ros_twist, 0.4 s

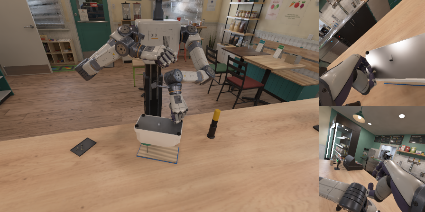R 540 -55 456, 14 69 -71, 65 48 59, 12, tips 17 28 106, 17 67 108, 7 43 74, -10 40 66, -21 39 60. L 611 -47 190, 0 0 -100, -100 -1 0, 0, tips 18 -39 104, 19 -56 105, 7 -43 69, -10 -40 61, -20 -39 55. Base. Camera 1192 -284 687, -81 22 -55, 25 97 2

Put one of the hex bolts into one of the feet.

right_twist: {linear: {x: 0.000, y: 0.000, z: 0.000}, angular: {x: 0.00, y: 0.00, z: 0.00}}
right_gripper: {position: 0.012}
right_thumb: {thumb_x: 0.000, thumb_y: 0.000, thumb_z: 0.000}
right_index: {index_x: 0.000, index_y: 0.000, index_z: 0.000}
right_middle: {middle_x: 0.000, middle_y: 0.000, middle_z: 0.000}
right_ring: {ring_x: 0.000, ring_y: 0.000, ring_z: 0.000}
right_little: {little_x: 0.000, little_y: 0.000, little_z: 0.000}
left_twist: {linear: {x: 0.000, y: 0.000, z: -0.005}, angular: {x: 0.00, y: 0.00, z: 0.00}}
left_gripper: {position: 0.000}
left_thumb: {thumb_x: 0.001, thumb_y: -0.007, thumb_z: 0.001}
left_index: {index_x: 0.000, index_y: 0.009, index_z: -0.001}
left_middle: {middle_x: 0.000, middle_y: 0.000, middle_z: -0.012}
left_ring: {ring_x: 0.000, ring_y: -0.002, ring_z: -0.009}
left_little: {little_x: -0.001, little_y: 0.001, little_z: -0.004}
cmd_vel: {linear: {x: 0.000, y: 0.000}, angular: {z: 0.000}}
